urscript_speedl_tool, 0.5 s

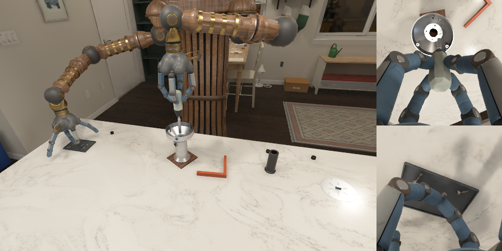R -657 636 884, 0 100 0, -79 0 61, 0, tips 0 -8 163, 131 0 169, 0 8 163, -132 0 168. L -59 330 742, -1 100 0, 98 1 -20, 27, tips 0 23 177, 22 -1 177, -2 -24 177, -25 2 177. Base. Camera 1434, -2 53 85, 100 5 0

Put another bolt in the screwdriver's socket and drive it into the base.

speedl(in_tool([-0.056, -0.086, -0.158, 0.23, 0.01, -0.48]), a=5) # right
rq_move(255) # right
set_thumb([0.000, 0.000, 0.000]) # right
set_index([0.000, 0.000, 0.000]) # right
set_middle([0.000, 0.000, 0.000]) # right
set_ring([0.000, 0.000, 0.000]) # right
speedl(in_tool([0.021, -0.095, -0.117, 0.00, -0.01, -0.01]), a=5) # left
rq_move(240) # left
set_thumb([0.000, 0.000, 0.000]) # left
set_index([0.000, 0.000, 0.000]) # left
set_middle([0.000, 0.000, 0.000]) # left
set_ring([0.000, 0.000, 0.000]) # left
set_base([0.000, 0.000, 0.000])
